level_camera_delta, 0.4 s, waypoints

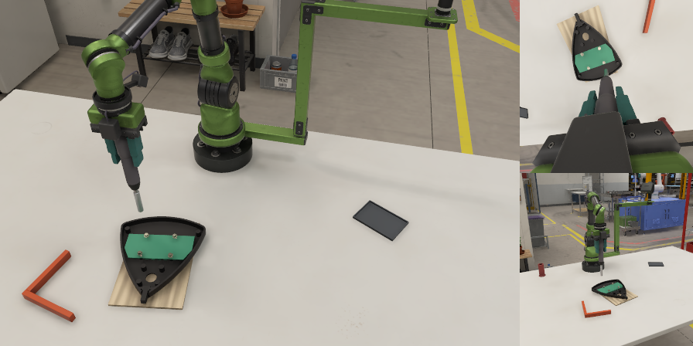R -272 622 742, 0 100 0, -98 0 20, 35. Camera 878, 0 67 74, 100 0 0

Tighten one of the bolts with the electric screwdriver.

R504523486499498500465
